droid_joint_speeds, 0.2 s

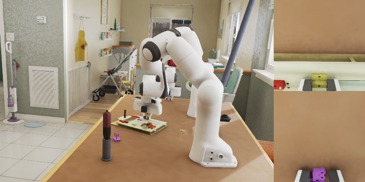R joints -34 26 -17 145 37 12 -167, 284 -732 15, 0 -1 -100, -99 16 0, 27. L joints 10 42 40 121 -49 35 -28, 400 -82 38, 1 0 -100, -92 39 0, 20. Camera 208 1623 590, 15 -96 -22, -99 -16 4

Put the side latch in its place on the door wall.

[-0.06, 0.00, 0.06, 0.01, 0.04, -0.02, -0.05, 0.66, 0.00, 0.00, 0.00, 0.00, 0.00, 0.00, 0.00, 1.00]
